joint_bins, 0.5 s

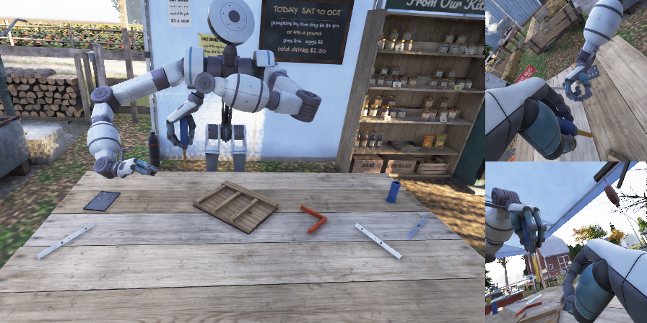R joints 45 70 -53 92 13 53 95, 608 -319 167, 2 95 -30, 77 18 61, 0, tips 24 50 133, 28 66 134, 9 55 82. L joints 104 16 -77 105 72 -73 7, 612 -204 311, 11 14 -98, -22 97 11, 21, tips 21 -31 153, 33 -74 154, 9 -71 155. Torso joints 479. Base. Camera 1712 -74 750, -90 10 -43, 8 100 5

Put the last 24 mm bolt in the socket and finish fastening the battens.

112 125 129 152 169 90 148 0 128 128 128 128 128 128 128 128 128 128 128 128 128 128 128 128 13 128 128 128 128 128 128 128 128 128 128 128 128 128
